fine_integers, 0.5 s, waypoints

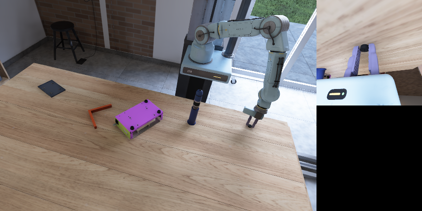R 456 366 16, 32 -9 -95, 26 96 0, 20. Base. Camera 1322 -8 825, -71 -14 -69, -26 96 7
45645,36634,1581,3746,27859,-613,1987,0,0,0

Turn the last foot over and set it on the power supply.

45645,36634,1781,3861,28683,-499,1608,3,-36,-1
